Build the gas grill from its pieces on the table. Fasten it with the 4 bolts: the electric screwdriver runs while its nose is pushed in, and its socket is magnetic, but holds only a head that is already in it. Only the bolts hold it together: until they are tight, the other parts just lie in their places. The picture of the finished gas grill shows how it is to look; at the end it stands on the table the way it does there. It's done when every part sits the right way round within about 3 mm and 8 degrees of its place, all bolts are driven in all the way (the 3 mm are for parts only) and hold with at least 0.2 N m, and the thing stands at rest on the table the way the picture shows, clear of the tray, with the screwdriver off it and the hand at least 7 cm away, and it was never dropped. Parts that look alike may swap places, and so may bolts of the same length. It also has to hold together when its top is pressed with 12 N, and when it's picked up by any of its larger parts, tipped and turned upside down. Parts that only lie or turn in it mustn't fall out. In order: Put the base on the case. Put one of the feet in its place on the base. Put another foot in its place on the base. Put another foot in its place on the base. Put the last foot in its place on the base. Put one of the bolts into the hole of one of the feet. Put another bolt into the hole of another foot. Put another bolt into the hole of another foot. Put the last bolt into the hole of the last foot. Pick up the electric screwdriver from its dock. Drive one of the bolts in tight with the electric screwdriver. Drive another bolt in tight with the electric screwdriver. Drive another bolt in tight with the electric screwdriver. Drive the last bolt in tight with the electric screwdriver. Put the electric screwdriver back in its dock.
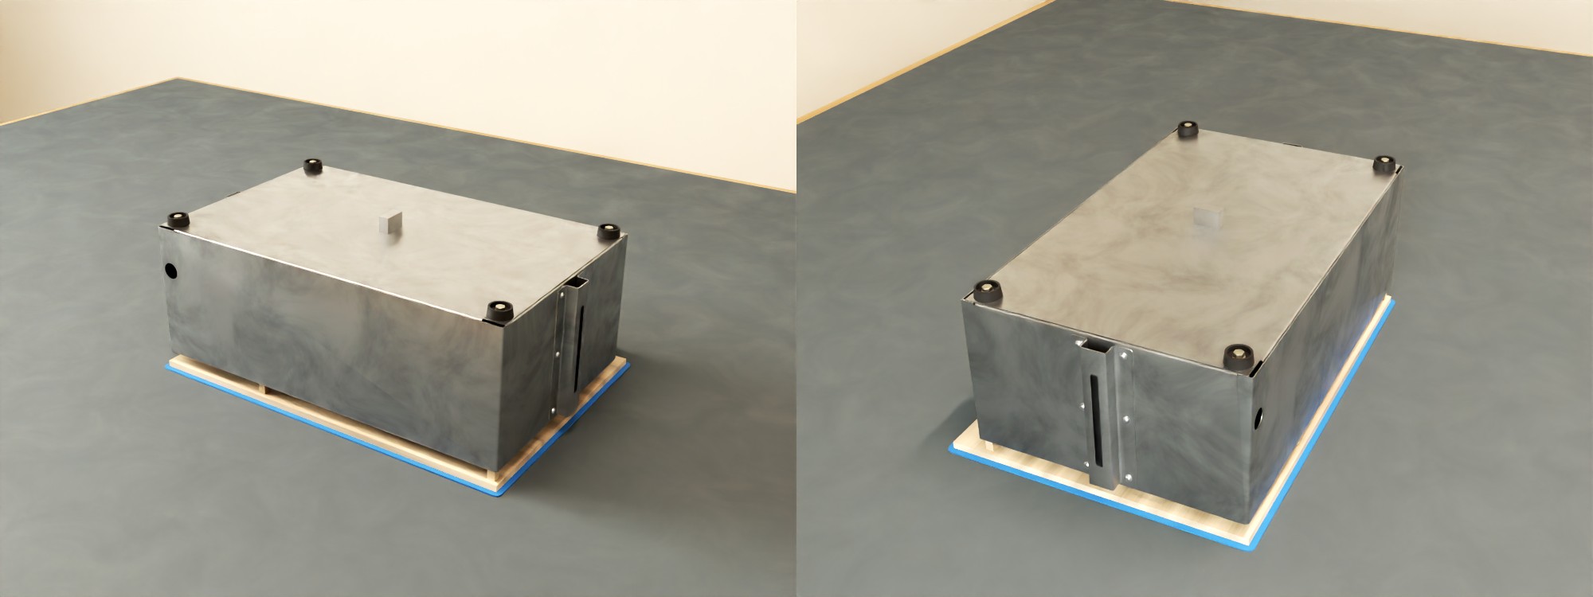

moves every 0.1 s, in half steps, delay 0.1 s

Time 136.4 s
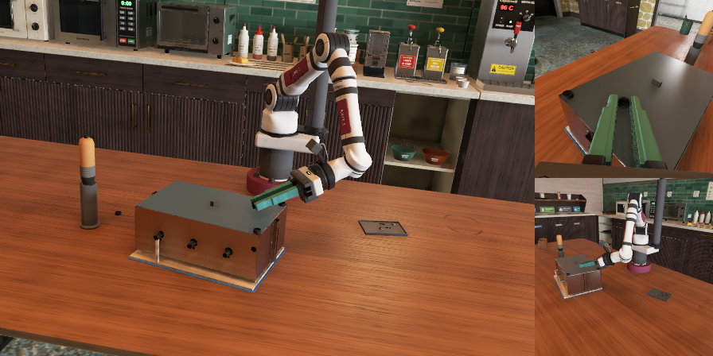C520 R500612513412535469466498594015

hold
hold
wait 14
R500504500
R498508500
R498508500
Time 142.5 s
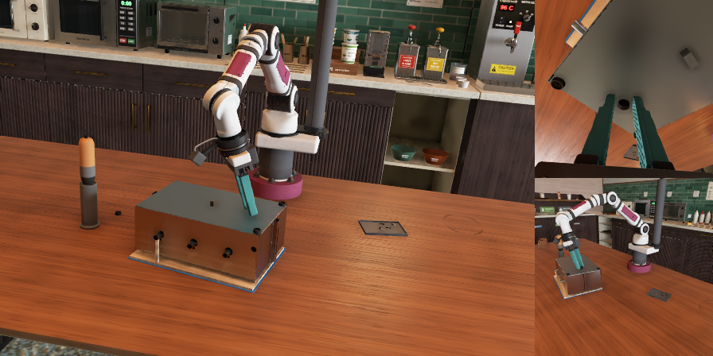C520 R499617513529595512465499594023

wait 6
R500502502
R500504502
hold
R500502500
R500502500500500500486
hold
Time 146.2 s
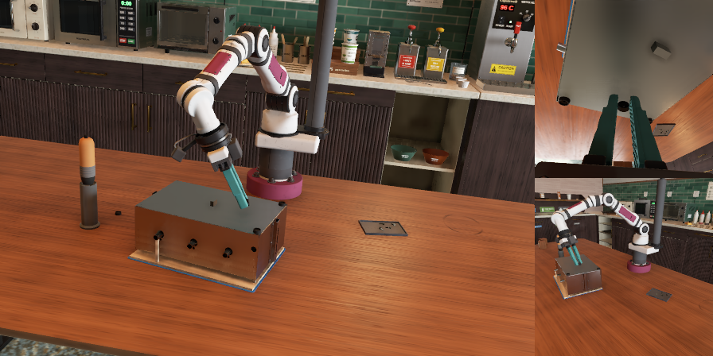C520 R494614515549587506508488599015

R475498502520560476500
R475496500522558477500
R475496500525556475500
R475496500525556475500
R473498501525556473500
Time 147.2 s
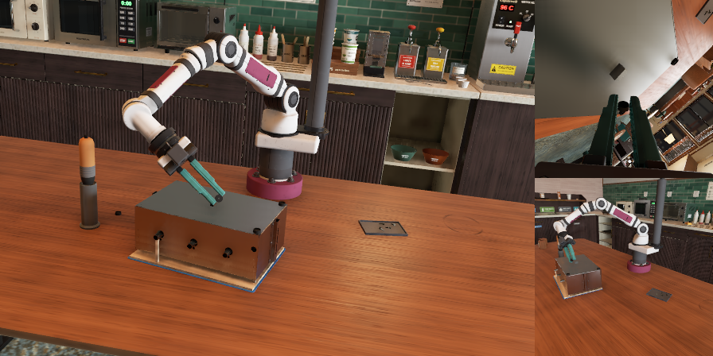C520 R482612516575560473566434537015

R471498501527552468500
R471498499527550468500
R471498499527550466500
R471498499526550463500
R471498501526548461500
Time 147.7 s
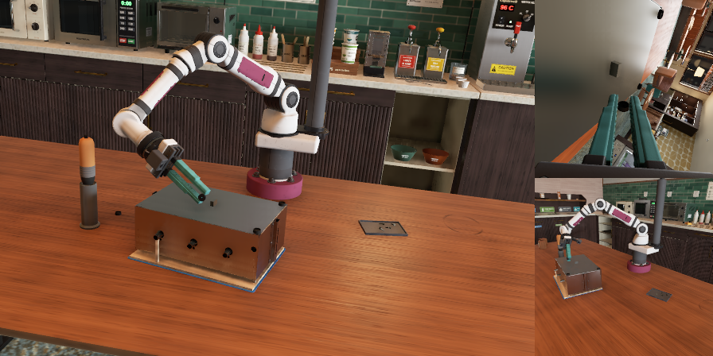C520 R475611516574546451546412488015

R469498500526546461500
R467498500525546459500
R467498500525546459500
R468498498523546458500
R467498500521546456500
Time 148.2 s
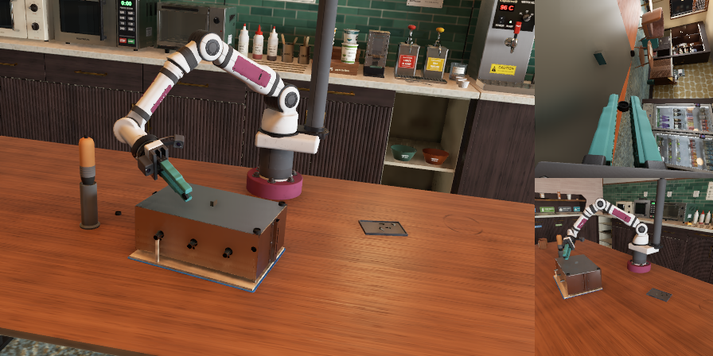C520 R467610515563533430498410456015

R465500499522546454500
R465500501520544455500
R467498500518544455500
R465498499516544453500
R465498501515544450500
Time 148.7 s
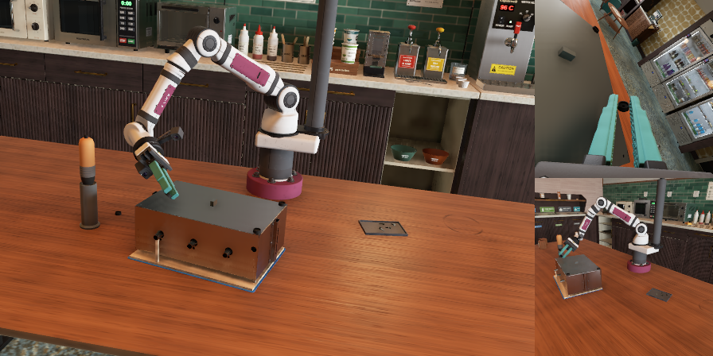C520 R457609514542525413443432453015

R465498501513544450500
R465498501512544452500
R464500503510544451500
R464500503506544450500
R465502501504540453500
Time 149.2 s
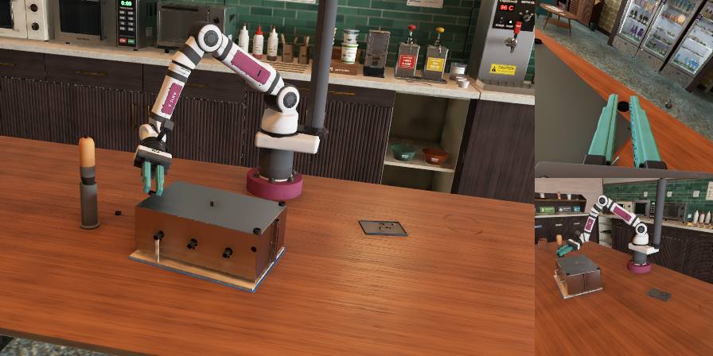C520 R447608514515521403406473480015

R470504503504536460500
R481514503502524474500
R493524502503510488500
R498518500501502496500
hold
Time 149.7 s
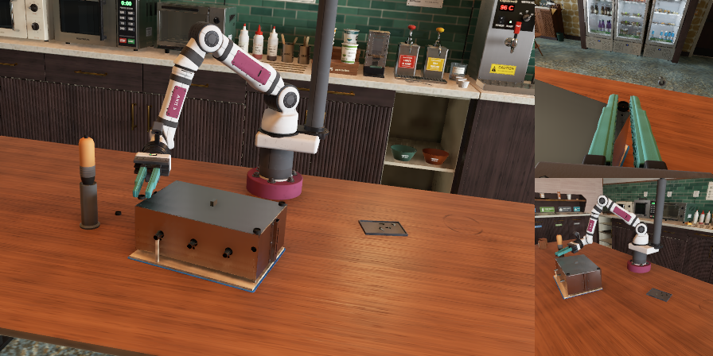C520 R441611515499521402400499501015

hold
hold
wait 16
R500504500
R500512500
R500514500
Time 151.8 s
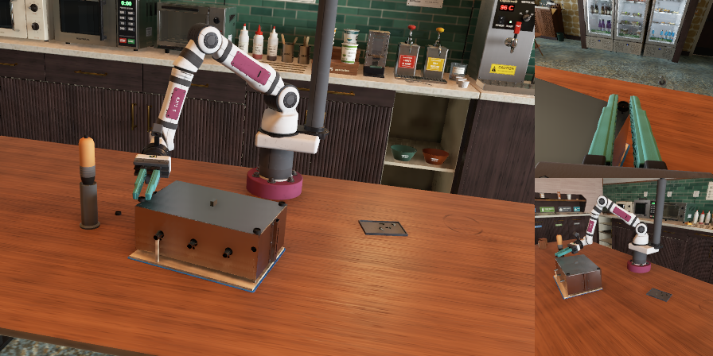C520 R441612515499521402400499500015

R500512500
hold
R500502500
hold
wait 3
R500500500500502500514
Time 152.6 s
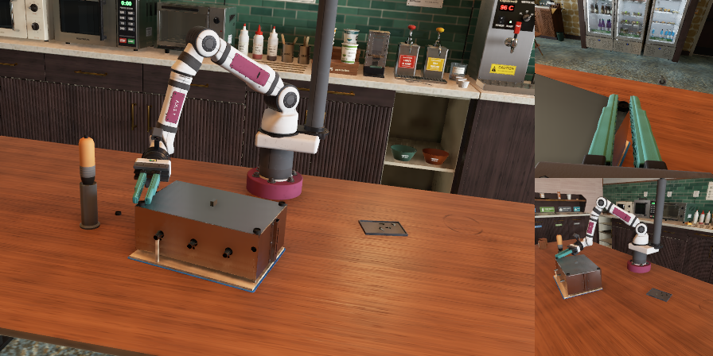C520 R441614515499521402400499501015

R500500500500502500507
hold
hold
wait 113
R500498500
R502482500500498500500
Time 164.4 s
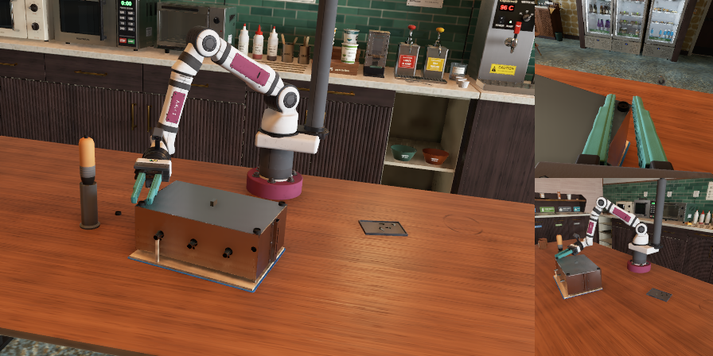C520 R441614515498521402400499501022

R506462500502496499506
R535448501511480497500
R566442506520460495500
R579448520530448497500
R578460536537444499503
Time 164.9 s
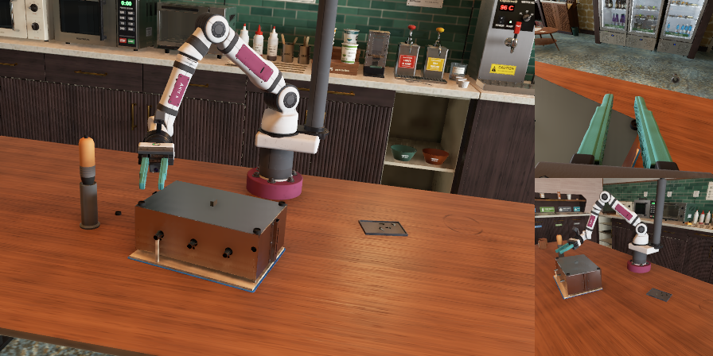C520 R449604515513529405401501487028

R563482553542446504500
R543504567547450510500
R517522579549454517500
R492532587552460521503
R467536591553464528500
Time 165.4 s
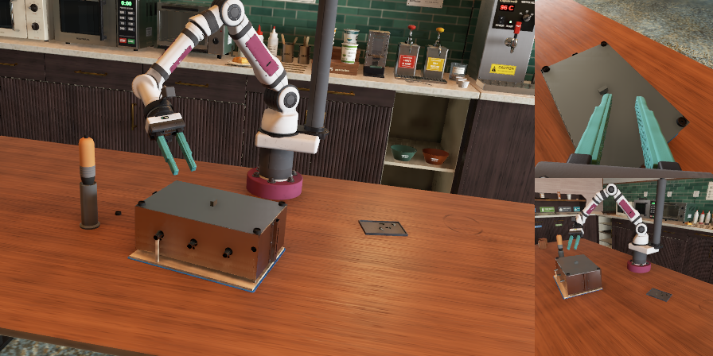C520 R463602530546563438416509447031

R443536593551468536500
R422536588548474539500
R409536576543478542500
R403546564537482542500
R404554554531484541500
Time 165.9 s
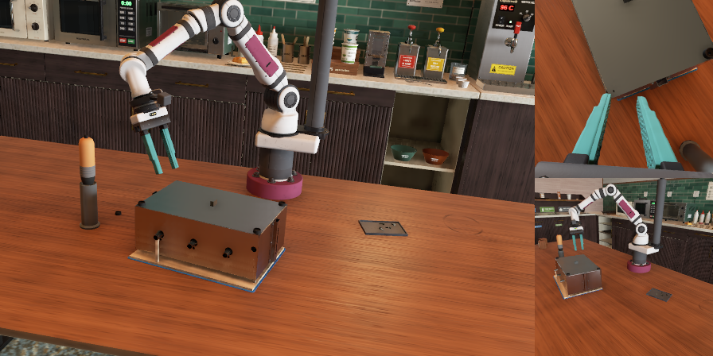C520 R448612553532593483428512431034

R405562542527486540500
R405564532523488541500
R411566525519490538500
R419564519516490535500
R436552515511492530500
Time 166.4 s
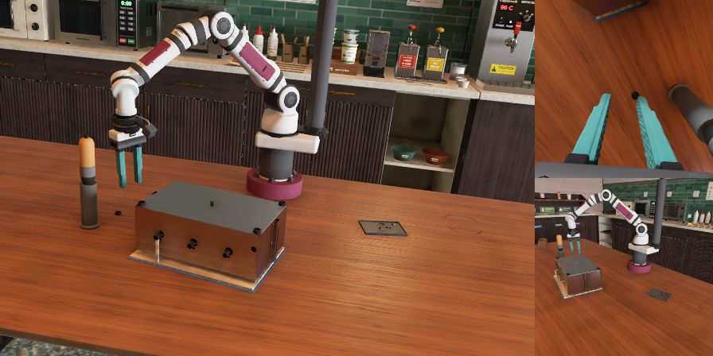C520 R423628564499600508433505426034

R456536512507494522500
R476520506
hold
hold
hold
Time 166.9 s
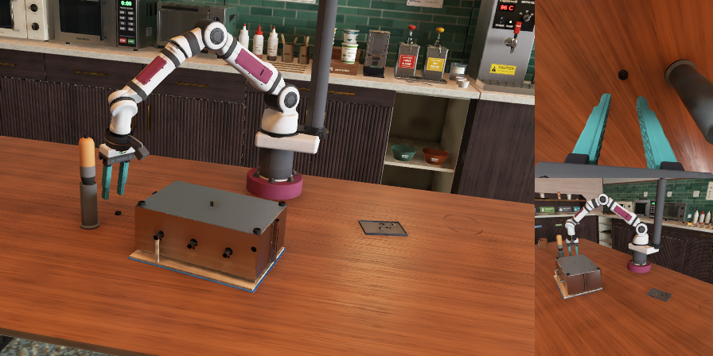C520 R412637567484598513436500423034

R500500500
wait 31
R502504499500500500495
R507520496
R514536493500500500491
R514542493
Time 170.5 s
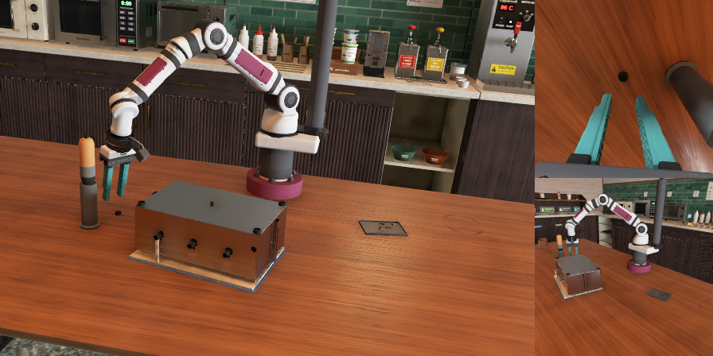C520 R413640566483598513436499423025

R512540493
R509528496
R504518499
hold
hold
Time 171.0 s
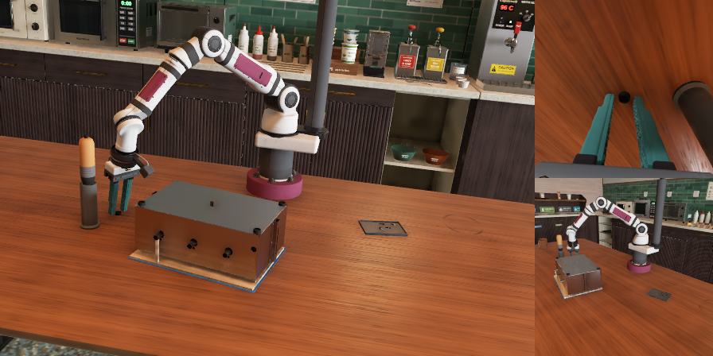C520 R416648565483598513436500423025

R500500500500500500484
R500500500
hold
hold
hold
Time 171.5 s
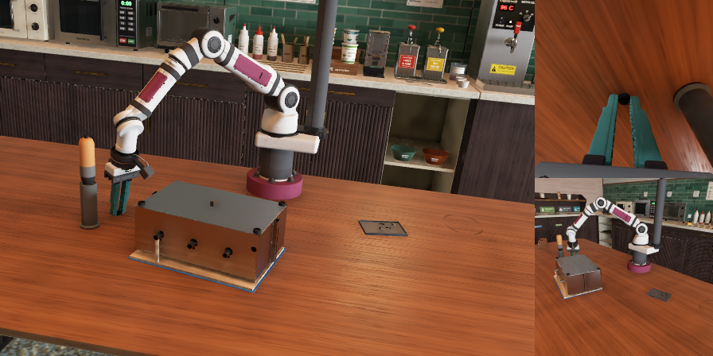C520 R416648565483598513436500423015

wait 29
R500492500
R500474498
R514458495500496500500
R537448491502490500500
R558442484502484500500
R569440478500482498500
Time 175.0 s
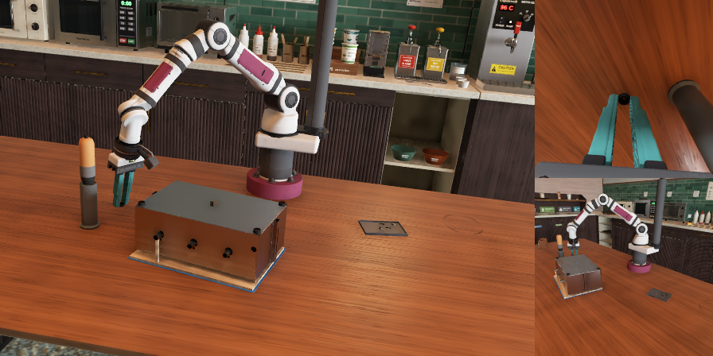C520 R419640564482598513439499421015

R576440476500482498500
R578440476500480498500
R580440477501480496500
R582438477501480496500
R578442478500482498500
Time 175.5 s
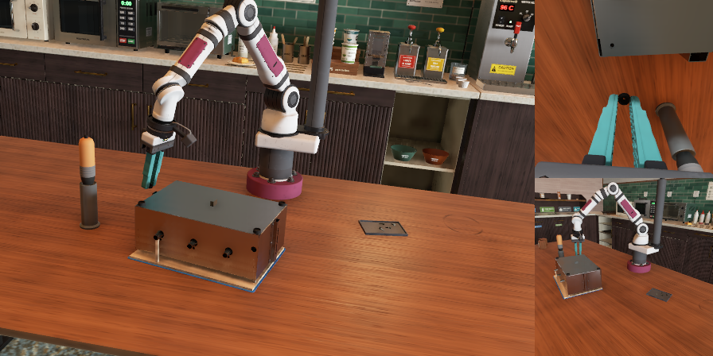C520 R439623558479597509454498411015

R569448478500484498500
R554466483503486497500
R532496489
R514512495500496498500
R504510499
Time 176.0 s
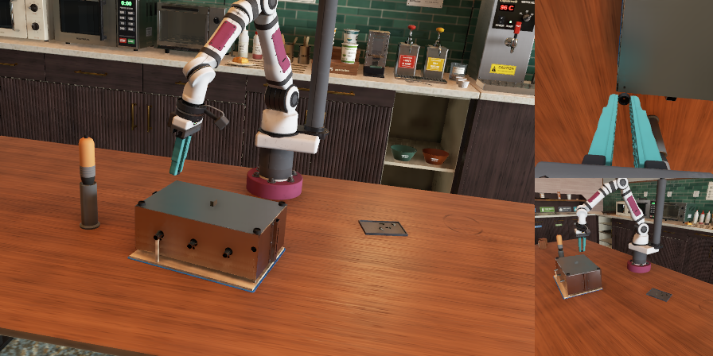C520 R455613554479598507466500406015

hold
hold
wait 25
R498510500
R498520500
R498520500
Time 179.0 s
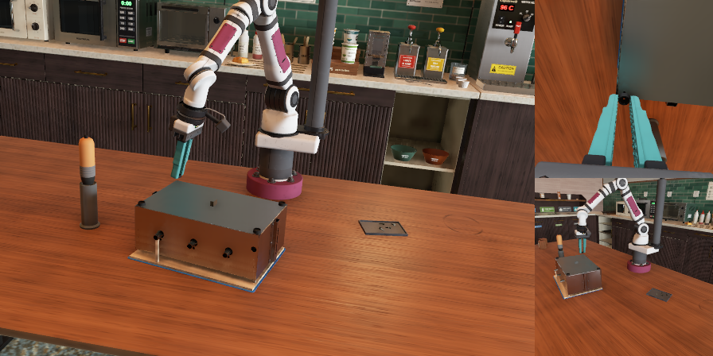C520 R455615554479598507467500406015

R500512500
R500506500498502500500
hold
hold
hold
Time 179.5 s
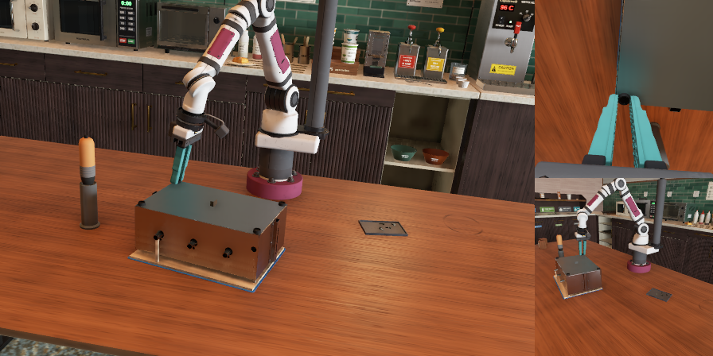C520 R455618554480598507466499406015

hold
hold
R500502500500500500515
R500502500500500500507
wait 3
R500500500
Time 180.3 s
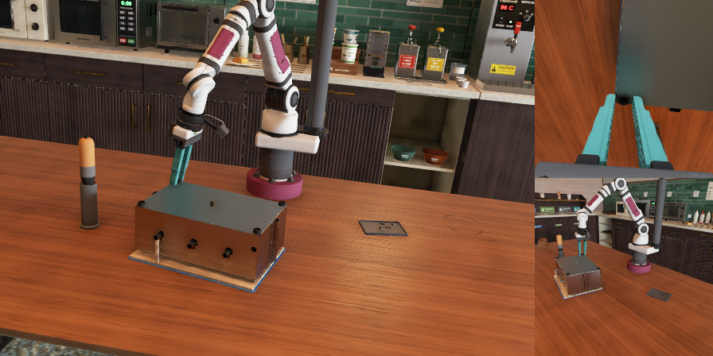C520 R455619554480598507466499406022

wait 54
R500492500
R502476500500498500500
R518466501502490500509
R552476505502472499500
R582490508505456497519
R600496511505448495500
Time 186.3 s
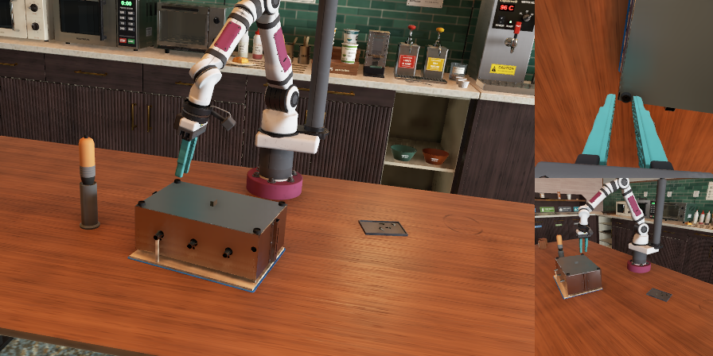C520 R460613554479598505475500403026

R606498512505444495510
R606500514506444493500
R606504514506444493510
R603506516506444493500
R603508516506444493509
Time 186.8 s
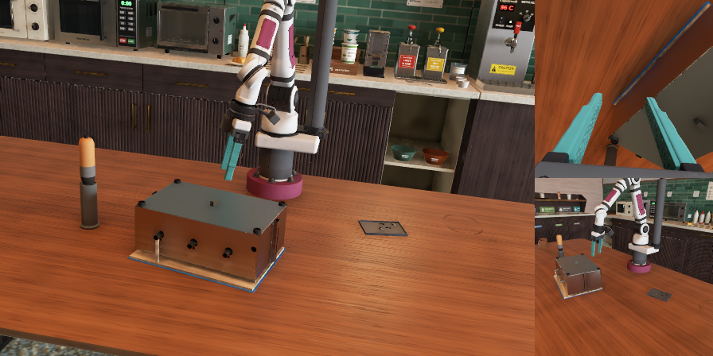C520 R487613558480598499526504403060

R606510512506444493500
R609512511506444493508
R609512511506444491500
R609514511508444492503
R608516513508444492500
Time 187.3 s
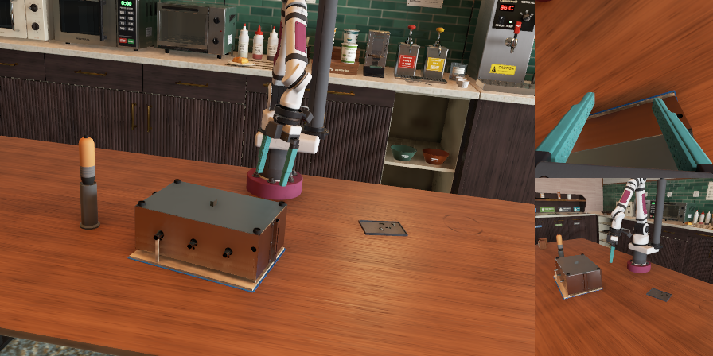C520 R515615562484599495570507429077

R606516514506444491500
R604514514506444491500
R606516514506444493500
R606516514506444493500
R605518516506444491500
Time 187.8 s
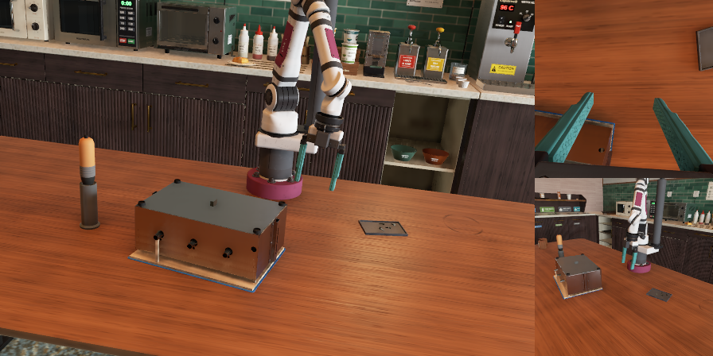C520 R542619565490599494596508474080

R606520514506446491500
R606522512506446491500
R604524514506444493500
R601526515506446493500
R596528512506448493500
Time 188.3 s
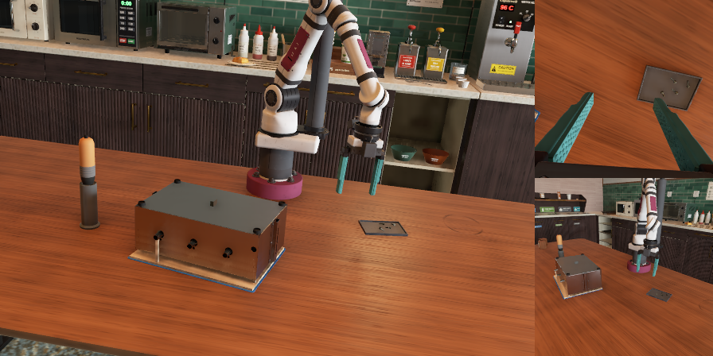C520 R569624569496600496597505524080

R584526509506454493500
R564520508504466493500
R540512504501480494500
R520506503501490496500
R506502501
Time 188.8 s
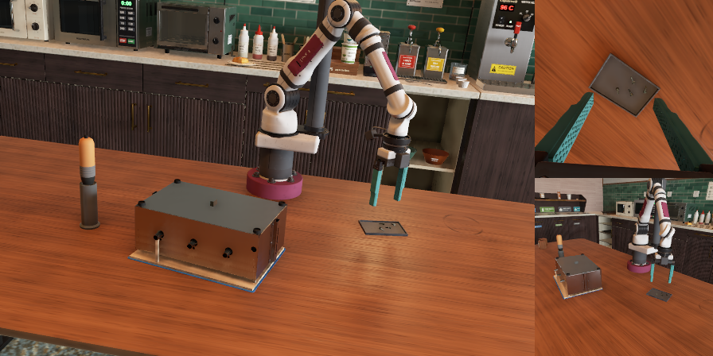C520 R588630571500600499582500557080

hold
hold
hold
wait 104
R500500500500500500465
R498508500500498500500
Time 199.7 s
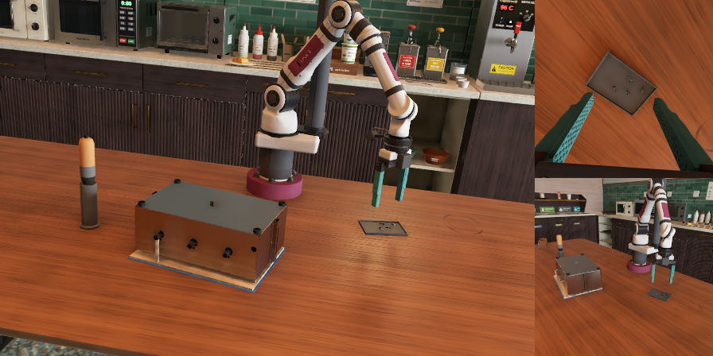C520 R589630571501600500582499558080

R495522497498494500460
R489536493497488497460
R486548490495482497460
R486546488495482497500
R490534491497486497460
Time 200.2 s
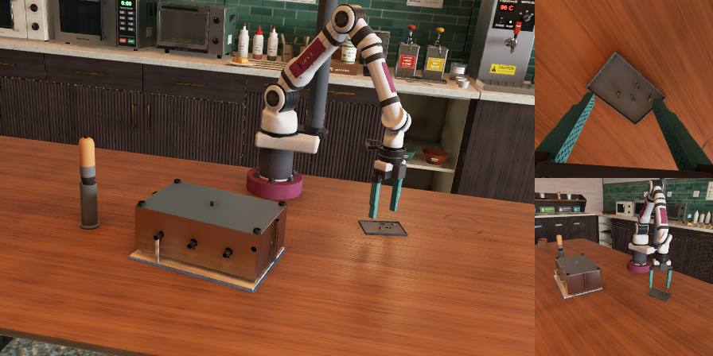C520 R586639569503600497575499566070

R495520497499492498460
R496508499498498500466
R498500500498500500500
hold
hold
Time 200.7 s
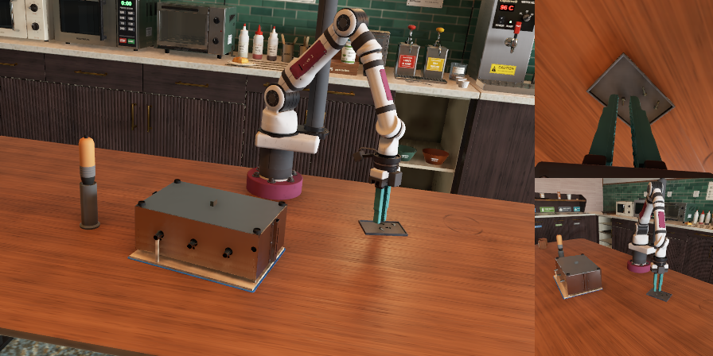C520 R585642568505600496572499570015

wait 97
R500506500500498500503
R500516500500494500500
R500520500500492500496
R498518500500494500500
R498514500500496500500
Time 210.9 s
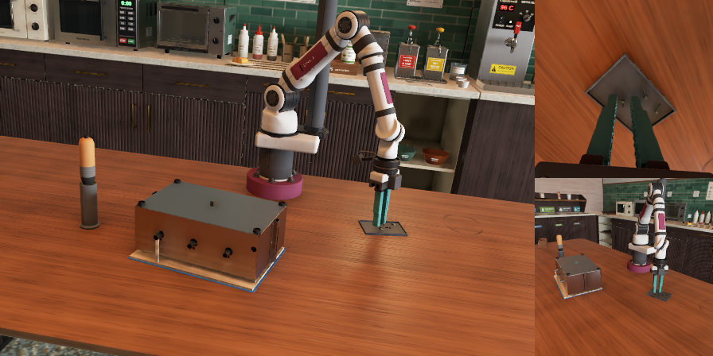C520 R585646568505600496569499573018

R498510500
R500508500
hold
hold
hold
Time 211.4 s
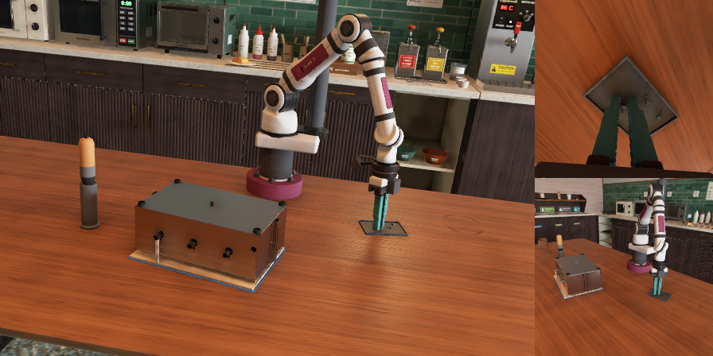C520 R585648568505600496568499573010

hold
hold
R500502500500500500490
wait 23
R498496500
R496480499
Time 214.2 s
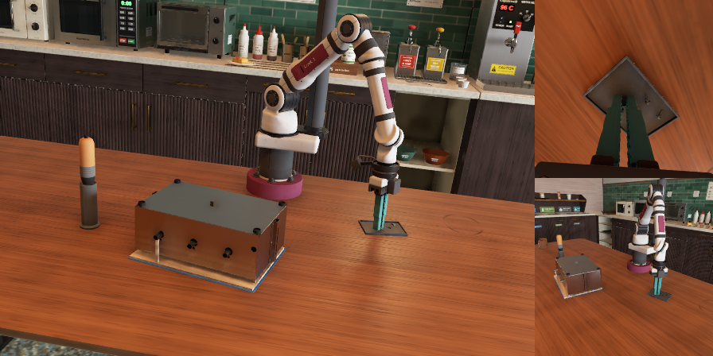C520 R585648568505600497568499573006

R488464497502496507500
R456458487506484524500
R422458474508472541500
R404458465510466552500
R399458460510464558500
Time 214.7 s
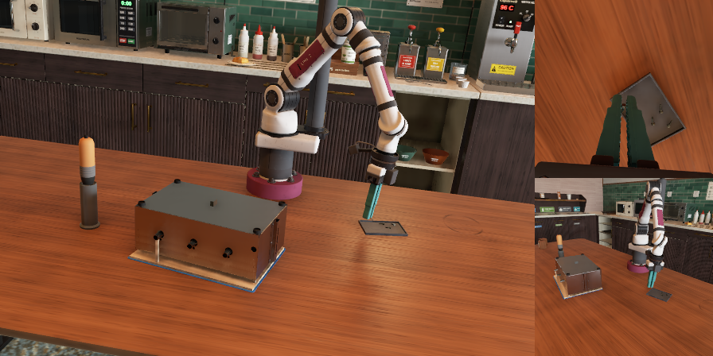C520 R573637564486599500556508583006

R400458456510464560500
R398454454510464560500
R400450456510464560500
R402446457510462560500
R402446457510462560500
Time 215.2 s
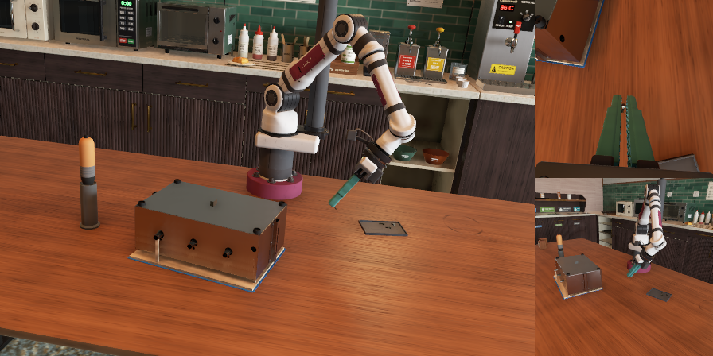C520 R546624552439579497519518597006

R402446455510462560500
R405446453510462560500
R408448454510462558500
R414452458511464556500
R428462465509470548500
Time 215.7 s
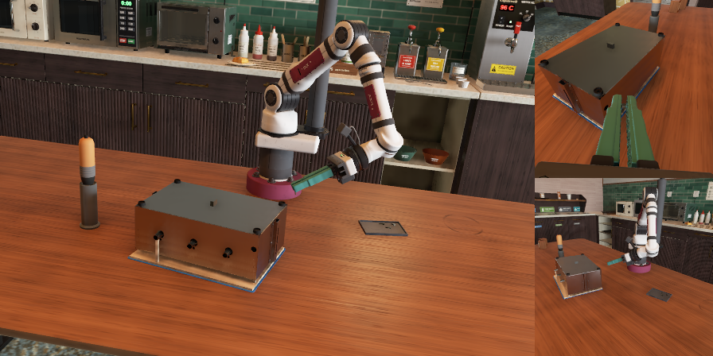C520 R521610540412541478478507597006

R458492479505482530500
R484518492501492513500
R495518497
R498508500
hold
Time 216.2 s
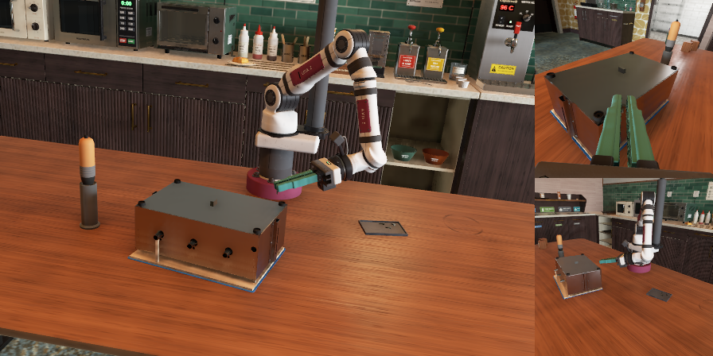C520 R513609536409525468467499594006

hold
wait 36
R501500496
R506500485
R509502473
R511504466501498502500
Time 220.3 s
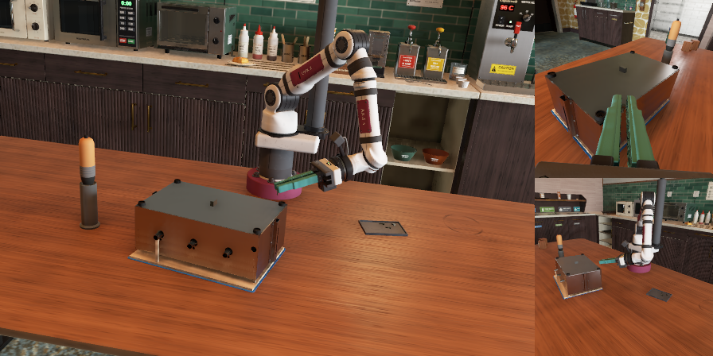C520 R513609534409525468467499594006

R513504466
R510506478
R504508491
hold
R500502500
